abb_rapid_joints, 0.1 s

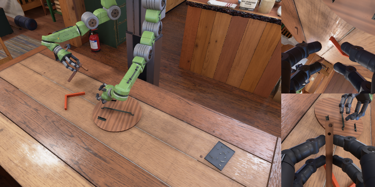R joints 23 -19 87 16 107 -140 7, 445 -151 944, -6 84 -53, 88 30 37, 5, tips 18 -8 146, 18 13 146, -18 12 146, -18 -9 146. L joints 11 4 41 38 101 -134 -112, 487 86 869, -18 -81 -56, 85 16 -50, 28, tips 18 26 145, 18 -18 145, -18 -18 145, -18 17 145. Torso joints 753. Base. Camera 1112 807 1710, -61 -42 -68, -56 83 0
T_ROB_R: MoveAbsJ [23.5,-19.4,87.0,15.9,106.8,-140.4,6.9], vmax, fine, tool0;
T_ROB_R: g_MoveTo 4.9;
T_ROB_R: Set_thumb [18.4,-8.4,146.3];
T_ROB_R: Set_index [18.4,12.5,146.0];
T_ROB_R: Set_middle [-18.4,11.6,145.9];
T_ROB_R: Set_ring [-18.4,-9.4,146.0];
T_ROB_L: MoveAbsJ [11.4,4.4,41.4,38.1,100.9,-133.8,-112.5], vmax, fine, tool0;
T_ROB_L: g_MoveTo 28.1;
T_ROB_L: Set_thumb [18.2,26.4,145.4];
T_ROB_L: Set_index [18.4,-17.7,144.7];
T_ROB_L: Set_middle [-18.4,-17.6,144.6];
T_ROB_L: Set_ring [-18.4,17.2,144.7];
Set_torso [753.4];
Set_base [0.0,0.0,0.0];

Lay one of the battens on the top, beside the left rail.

T_ROB_R: MoveAbsJ [21.0,-17.8,83.4,13.5,112.4,-136.9,21.0], vmax, fine, tool0;
T_ROB_R: g_MoveTo 0.0;
T_ROB_R: Set_thumb [18.4,8.6,138.3];
T_ROB_R: Set_index [18.4,-12.9,133.5];
T_ROB_R: Set_middle [-18.4,-13.5,132.7];
T_ROB_R: Set_ring [-18.4,14.9,132.6];
T_ROB_L: MoveAbsJ [13.5,1.6,42.0,36.0,108.8,-134.6,-111.6], vmax, fine, tool0;
T_ROB_L: g_MoveTo 23.7;
T_ROB_L: Set_thumb [18.2,25.4,146.4];
T_ROB_L: Set_index [18.4,-24.7,146.7];
T_ROB_L: Set_middle [-18.4,-24.6,146.6];
T_ROB_L: Set_ring [-18.4,25.2,146.7];
Set_base [0.0,-0.1,0.0];
